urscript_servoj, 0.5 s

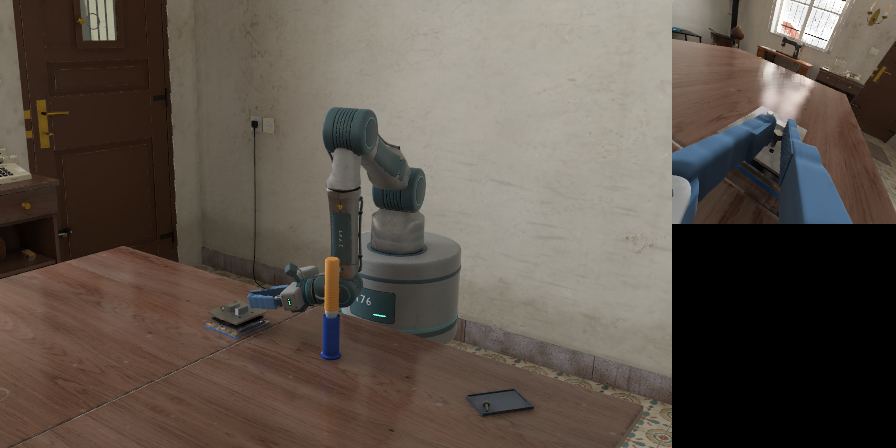R joints -10 54 129 -96 77 2, 458 -165 834, 26 -94 -24, -96 -28 4, 12. Torso joints 142. Base. Camera 1751 979 1505, -79 -55 -27, -57 82 1
servoj([-0.1829, 0.9498, 2.2548, -1.6720, 1.3423, 0.0286])
rq_move(221)
set_torso([0.142])
set_base([0.000, 0.000, 0.0000])

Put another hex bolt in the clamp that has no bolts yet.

servoj([-0.1723, 0.9703, 2.2375, -1.6704, 1.3396, -0.0030])
rq_move(233)
set_base([0.000, 0.000, 0.0001])
